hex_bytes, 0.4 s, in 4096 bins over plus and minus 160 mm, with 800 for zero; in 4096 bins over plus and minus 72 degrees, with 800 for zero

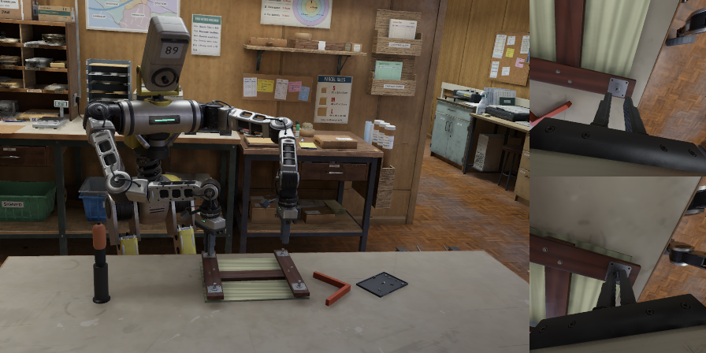R -140 703 1523, 2 100 0, -64 1 77, 9. L 110 666 1569, 0 100 0, -18 0 98, 22. Base. Camera 1515, 2 28 96, 100 -6 0

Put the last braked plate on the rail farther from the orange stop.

80180480280180780ACB2800800800800800800CCC800800800
